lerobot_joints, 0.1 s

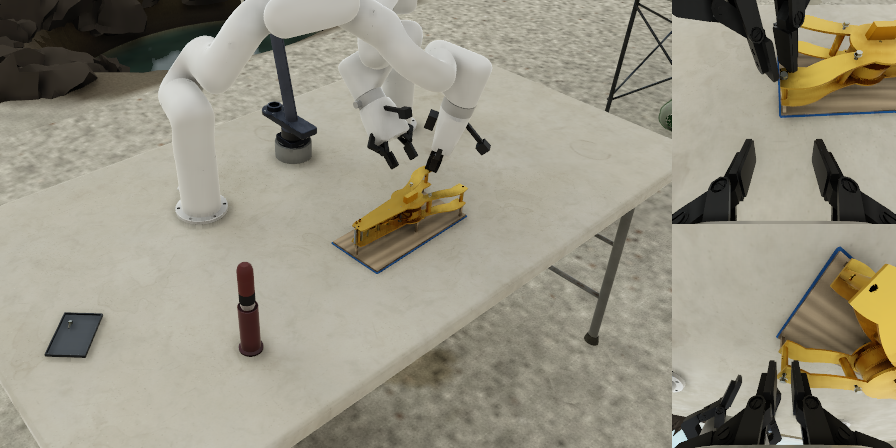R joints 75 40 -29 83 24 76 8, 378 143 108, -22 -12 -97, 54 -84 -2, 15. L joints 38 -22 27 174 -85 32 143, 274 134 74, 73 0 -68, 0 -100 0, 60. Camera 1324 -1012 1020, -60 53 -60, 65 76 2
{"right_j1.pos": 75.0, "right_j2.pos": 40.1, "right_j3.pos": -29.2, "right_j4.pos": 83.3, "right_j5.pos": 23.9, "right_j6.pos": 76.0, "right_j7.pos": 7.7, "right_grip.pos": 17, "left_j1.pos": 37.6, "left_j2.pos": -22.4, "left_j3.pos": 27.1, "left_j4.pos": 174.4, "left_j5.pos": -85.3, "left_j6.pos": 31.7, "left_j7.pos": 142.6, "left_grip.pos": 68}

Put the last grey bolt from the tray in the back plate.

{"right_j1.pos": 74.9, "right_j2.pos": 39.4, "right_j3.pos": -29.3, "right_j4.pos": 82.8, "right_j5.pos": 23.5, "right_j6.pos": 77.1, "right_j7.pos": 8.0, "right_grip.pos": 17, "left_j1.pos": 37.6, "left_j2.pos": -22.4, "left_j3.pos": 27.1, "left_j4.pos": 174.4, "left_j5.pos": -85.3, "left_j6.pos": 31.7, "left_j7.pos": 142.5, "left_grip.pos": 68}
